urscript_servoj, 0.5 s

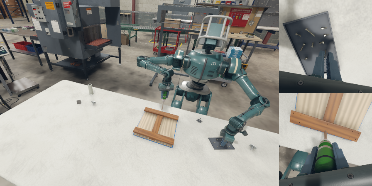R joints 85 66 -85 129 88 -92 33, 350 -244 957, 1 0 -100, 50 -86 0, 31. L joints 57 39 -69 83 65 -86 126, 504 228 792, 0 0 -100, 100 -8 0, 7. Torso joints 391. Base. Camera 1264 -148 1595, -78 -27 -56, -35 94 4
servoj([1.4872, 1.1472, -1.4811, 2.2553, 1.5439, -1.5984, 0.5804]) # right
rq_move(183) # right
servoj([0.9906, 0.6747, -1.2105, 1.4475, 1.1298, -1.4930, 2.2032]) # left
rq_move(239) # left
set_torso([0.391])
set_base([0.000, 0.000, 0.0000])

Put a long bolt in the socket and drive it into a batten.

servoj([1.4824, 1.1469, -1.4836, 2.2543, 1.5386, -1.5949, 0.5801]) # right
rq_move(255) # right
servoj([0.9651, 0.6582, -1.2175, 1.4154, 1.1090, -1.4590, 2.1930]) # left
rq_move(235) # left
